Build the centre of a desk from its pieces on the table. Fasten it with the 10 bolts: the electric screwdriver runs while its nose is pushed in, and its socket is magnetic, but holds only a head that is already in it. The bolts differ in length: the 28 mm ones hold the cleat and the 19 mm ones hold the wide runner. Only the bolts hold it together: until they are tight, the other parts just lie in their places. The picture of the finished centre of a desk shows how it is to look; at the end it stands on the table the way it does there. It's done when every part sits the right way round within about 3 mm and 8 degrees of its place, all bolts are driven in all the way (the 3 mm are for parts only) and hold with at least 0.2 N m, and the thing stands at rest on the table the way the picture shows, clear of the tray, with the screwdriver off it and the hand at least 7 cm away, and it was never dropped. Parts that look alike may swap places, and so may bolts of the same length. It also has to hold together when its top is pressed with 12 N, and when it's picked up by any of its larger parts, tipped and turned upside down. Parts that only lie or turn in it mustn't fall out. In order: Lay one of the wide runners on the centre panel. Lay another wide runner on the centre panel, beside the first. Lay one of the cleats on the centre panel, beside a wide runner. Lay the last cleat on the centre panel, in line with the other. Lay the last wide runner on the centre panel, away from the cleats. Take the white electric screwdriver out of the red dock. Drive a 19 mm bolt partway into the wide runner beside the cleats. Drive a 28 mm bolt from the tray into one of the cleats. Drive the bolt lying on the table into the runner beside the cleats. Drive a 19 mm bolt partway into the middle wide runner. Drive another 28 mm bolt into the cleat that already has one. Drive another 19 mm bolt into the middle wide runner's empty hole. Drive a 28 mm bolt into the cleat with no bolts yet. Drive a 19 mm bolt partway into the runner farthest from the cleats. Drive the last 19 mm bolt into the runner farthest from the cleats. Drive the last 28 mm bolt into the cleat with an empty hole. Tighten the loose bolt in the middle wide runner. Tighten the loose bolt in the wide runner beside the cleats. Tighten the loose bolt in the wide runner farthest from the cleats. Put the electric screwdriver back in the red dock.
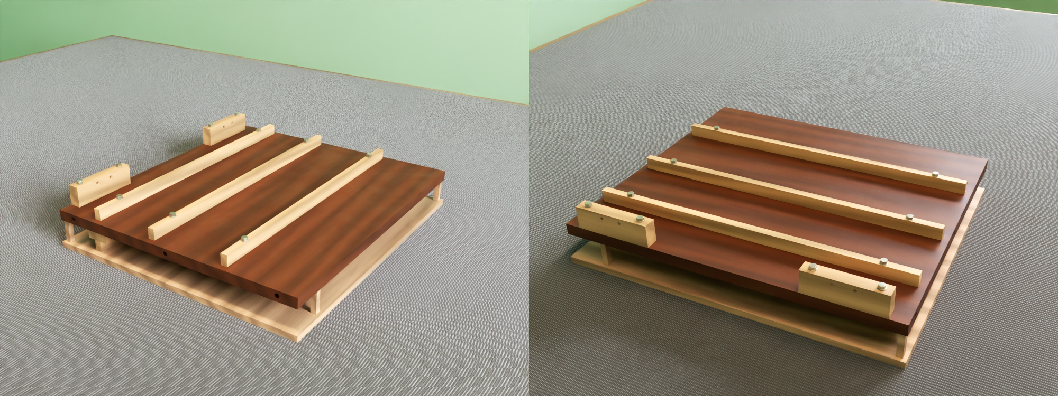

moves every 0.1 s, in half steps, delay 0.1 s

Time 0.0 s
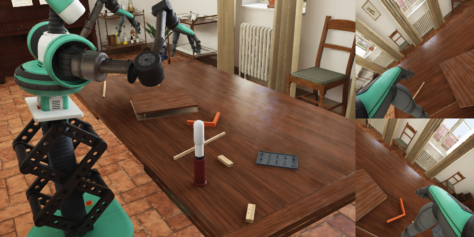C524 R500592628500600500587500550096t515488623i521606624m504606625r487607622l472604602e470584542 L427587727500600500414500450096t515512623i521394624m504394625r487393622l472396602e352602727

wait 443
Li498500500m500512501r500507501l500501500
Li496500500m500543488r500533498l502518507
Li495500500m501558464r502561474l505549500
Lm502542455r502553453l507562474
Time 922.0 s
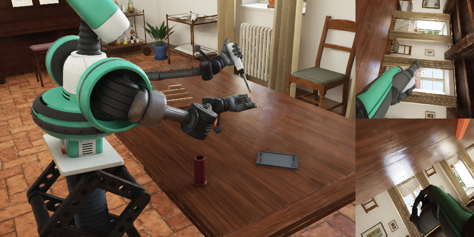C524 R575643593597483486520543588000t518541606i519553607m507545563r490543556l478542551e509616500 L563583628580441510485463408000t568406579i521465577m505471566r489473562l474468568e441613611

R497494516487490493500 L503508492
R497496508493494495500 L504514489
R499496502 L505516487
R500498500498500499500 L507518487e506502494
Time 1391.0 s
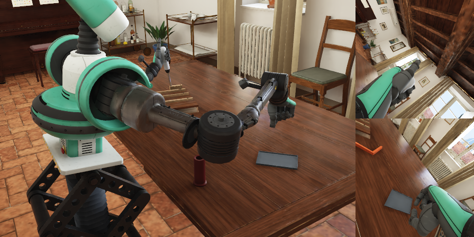C524 R575632518501600500550499587002t518535606i518559608m507544575r490540566l479539560e517592427 L483604704589458518529524407000t569406579i521466576m505472564r489474560l474470566e392627616

L398500493488494509500
L398496493483490513500
L405494492483488513500
L414494491485488514500e438518446
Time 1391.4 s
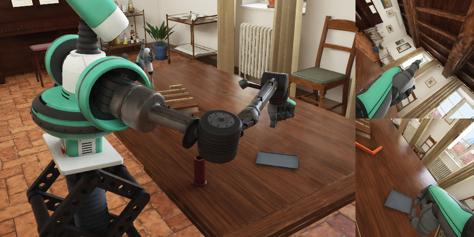C524 R574632518501600500550499587002t518535606i518559608m507544575r490540566l479539560e517592427 L462605703591467526533517407000t569406579i521466576m505472564r489474560l474470566e372625610

L431500492488490511500
L448508496491494507500
L468510499494496504500
L485508499
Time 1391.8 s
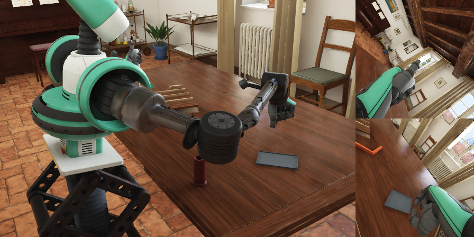C524 R574632518501600500550499587002t518535606i518559608m507544575r490540566l479539560e517593427 L450607702591475534537511408000t569406579i521466576m505472564r489474560l474470566e362627601

L496504499
hold
hold
hold
hold
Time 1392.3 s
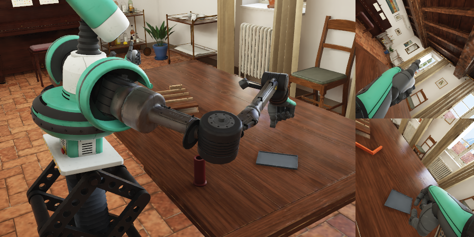C524 R574632518501600500550499587002t518535606i518559608m507544575r490540566l479539560e517592427 L449608702591475535538511408000t569406579i521466576m505472564r489474560l474470566e361628600

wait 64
L498500499
L496502501
hold
hold
hold
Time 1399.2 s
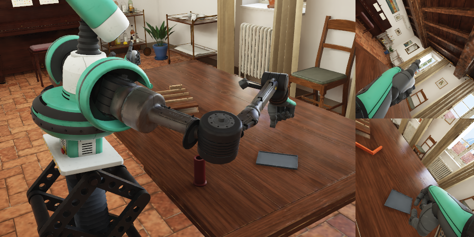C524 R574632518501600500550499587002t518535606i518559608m507544575r490540566l479539560e517592427 L448608702591475535538511408000t569406579i521466576m505472564r489474560l474470566e361628600

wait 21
L500502500
L502504501
L502504501
L500502500
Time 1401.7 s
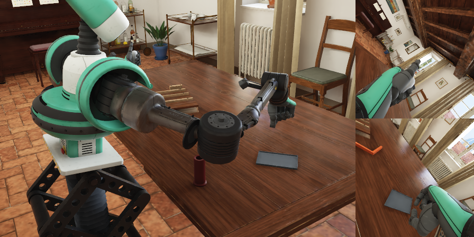C524 R574632518501600500550499587002t518535606i518559608m507544575r490540566l479539560e517592427 L448609702591475534538511408000t569406579i521466576m505472564r489474560l474470566e361628600

L500502500
hold
L497502501
L496502501
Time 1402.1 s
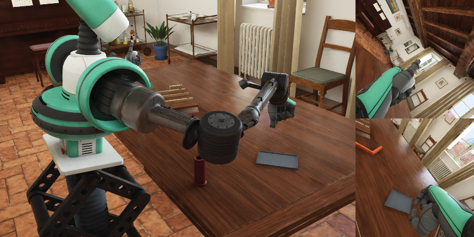C524 R574632518501600500550499587002t518535606i518559608m507544575r490540566l479539560e517592427 L448609702591476534538511408000t569406579i521466576m505472564r489474560l474470566e361628600

L496502501
L496500499
L498500499
L500502500
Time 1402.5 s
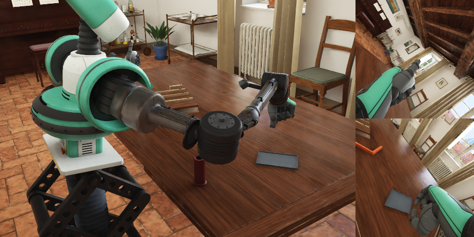C524 R575632518501600500550499587002t518535606i518559608m507544575r490540566l479539560e517592427 L448609702591475535538511408000t569406579i521466576m505472564r489474560l474470566e361628600

L501502503
L501502503
hold
L499502502
